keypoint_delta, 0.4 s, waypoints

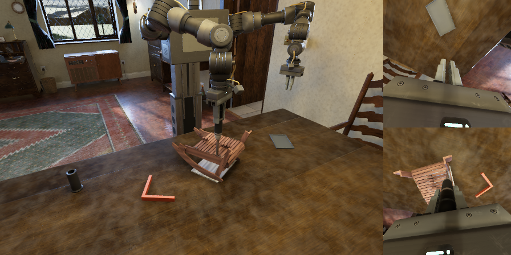R 99 357 745, 1 100 -1, -59 0 -80, 30. L 533 375 1165, 0 100 0, -73 0 68, 9. Base. Camera 657, -1 47 88, 100 2 0

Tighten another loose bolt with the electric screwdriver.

R500505500482500476518499525 L500500500503500498497500504 B500500500
